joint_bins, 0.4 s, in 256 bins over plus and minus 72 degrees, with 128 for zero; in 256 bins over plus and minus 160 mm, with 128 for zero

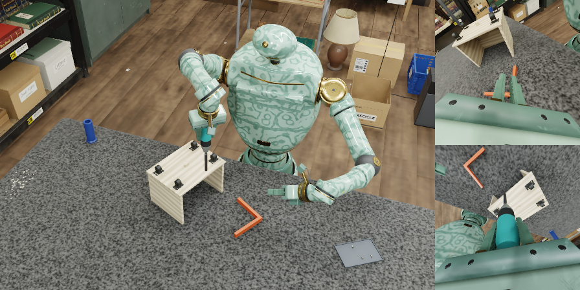R joints 140 7 -118 52 -106 145 -60, 555 -127 1140, -19 -15 -97, 64 -77 -1, 37. L joints 59 40 -41 92 141 -95 105, 512 118 907, -16 -86 -49, -71 44 -54, 11. Torso joints 228. Base. Camera 1602 268 2087, -71 -24 -66, -33 94 2

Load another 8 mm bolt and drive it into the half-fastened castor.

126 131 116 117 126 121 87 0 129 133 138 119 124 94 69 25 128 128 128 128
